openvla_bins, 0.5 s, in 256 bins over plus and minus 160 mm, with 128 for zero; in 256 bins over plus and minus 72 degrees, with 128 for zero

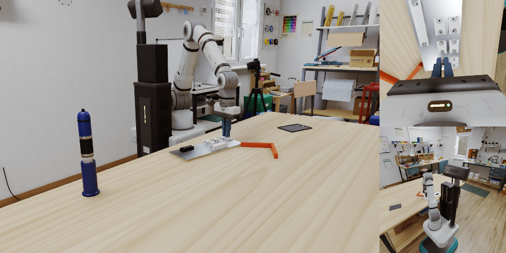R 155 31 1241, 0 97 25, -63 -19 75, 6. Base. Camera 1147, 0 -97 -25

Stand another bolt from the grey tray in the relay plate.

128 133 131 128 129 128 0 128 128 128
